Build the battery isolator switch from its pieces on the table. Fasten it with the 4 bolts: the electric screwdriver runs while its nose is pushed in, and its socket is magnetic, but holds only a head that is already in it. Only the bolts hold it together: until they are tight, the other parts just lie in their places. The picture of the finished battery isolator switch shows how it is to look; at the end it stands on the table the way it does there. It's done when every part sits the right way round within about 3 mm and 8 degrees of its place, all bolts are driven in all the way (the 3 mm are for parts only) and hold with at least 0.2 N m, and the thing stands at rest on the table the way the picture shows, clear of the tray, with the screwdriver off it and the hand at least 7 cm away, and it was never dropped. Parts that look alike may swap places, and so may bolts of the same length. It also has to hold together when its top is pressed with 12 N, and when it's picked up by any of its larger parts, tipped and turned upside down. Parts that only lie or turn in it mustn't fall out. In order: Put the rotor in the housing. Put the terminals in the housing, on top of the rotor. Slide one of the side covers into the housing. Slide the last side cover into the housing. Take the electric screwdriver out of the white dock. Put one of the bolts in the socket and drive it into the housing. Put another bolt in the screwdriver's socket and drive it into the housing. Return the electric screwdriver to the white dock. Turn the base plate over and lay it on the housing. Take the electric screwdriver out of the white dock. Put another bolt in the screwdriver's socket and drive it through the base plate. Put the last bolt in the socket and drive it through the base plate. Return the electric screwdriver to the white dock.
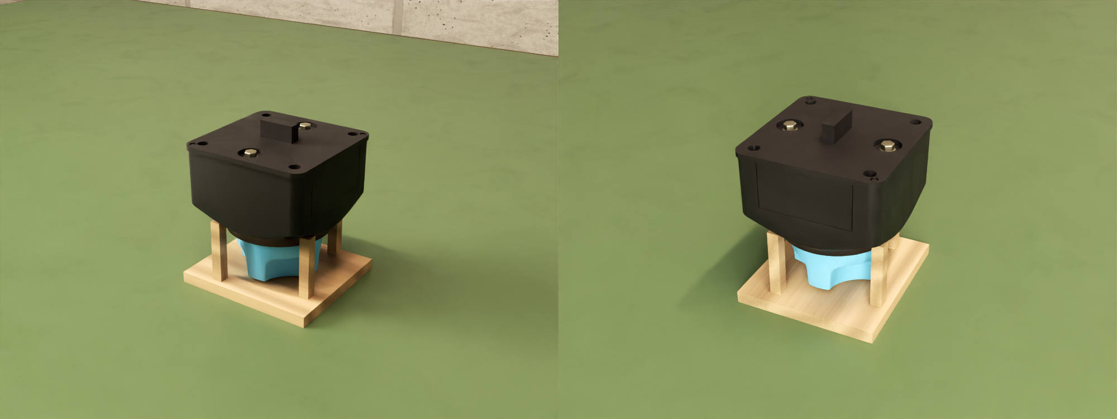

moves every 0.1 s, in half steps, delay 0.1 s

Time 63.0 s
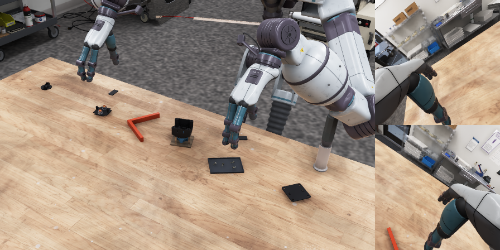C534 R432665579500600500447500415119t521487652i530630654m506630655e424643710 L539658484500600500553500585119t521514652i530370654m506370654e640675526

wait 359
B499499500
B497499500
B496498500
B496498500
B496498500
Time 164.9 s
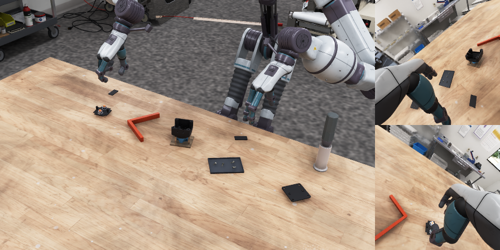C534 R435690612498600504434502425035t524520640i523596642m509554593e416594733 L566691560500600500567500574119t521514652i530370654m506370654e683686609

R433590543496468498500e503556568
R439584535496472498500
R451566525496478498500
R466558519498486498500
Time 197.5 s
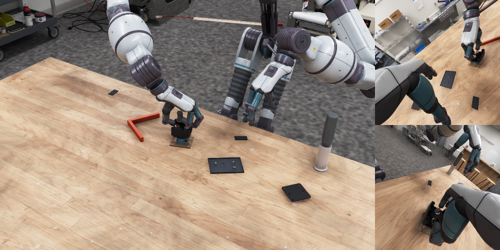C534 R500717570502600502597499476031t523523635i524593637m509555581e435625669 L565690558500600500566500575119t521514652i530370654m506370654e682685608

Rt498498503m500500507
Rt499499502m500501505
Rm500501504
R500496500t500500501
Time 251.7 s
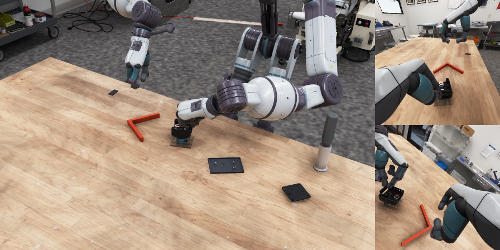C534 R461690598500600500463500407016t524533633i525584635m509554593e417617724 L507709564499588548600501502000t521451653i525434655m509444579e627690593

L498502500502500498500
L498504500504500498500
L496504500
L498504498
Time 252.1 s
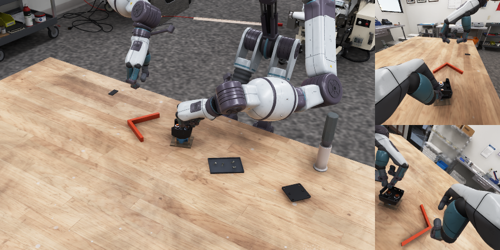C534 R461690598500600500463500407016t524533633i525584635m509554593e417617724 L507709564500587550600500501000t522451653i525434655m509444579e626690592

hold
L502504500
hold
hold
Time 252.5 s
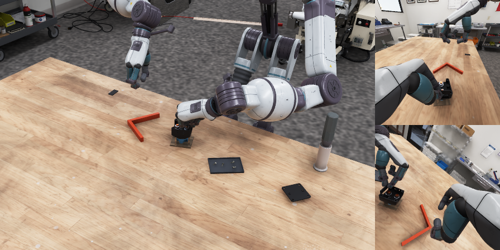C534 R461690598500600500463500407016t524533633i525584635m509554593e417617724 L507709564500586551600500501000t522451653i525434655m509444579e626690592

hold
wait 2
Li503515494
Lt503485495
hold
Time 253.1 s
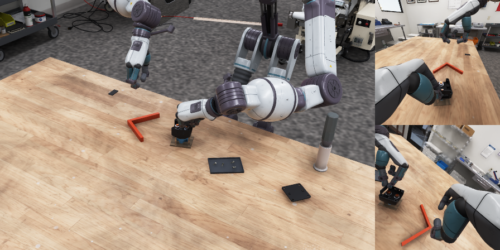C534 R461690598500600500463500407016t524533633i525584635m509554593e417617724 L507709564500586551600500501000t522451653i525434655m509444579e626690592

L500502500502500500500
hold
hold
hold
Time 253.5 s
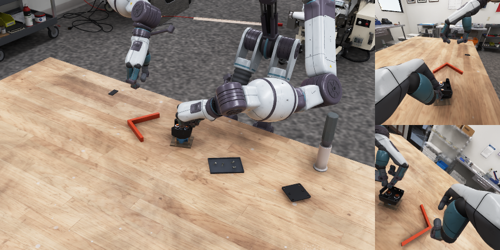C534 R461690598500600500463500407016t524533633i525584635m509554593e417617724 L507709564500586551600500501000t522451653i526435655m509444579e626690592

hold
hold
hold
hold
hold
hold
hold
hold
hold
hold
hold
hold
hold
hold
Lt503485495
hold
hold
hold
hold
hold
hold
hold
hold
hold
hold
hold
hold
Lt504485495
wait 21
L500502500498498500500
L500500502496496500500
L502498504494496500500
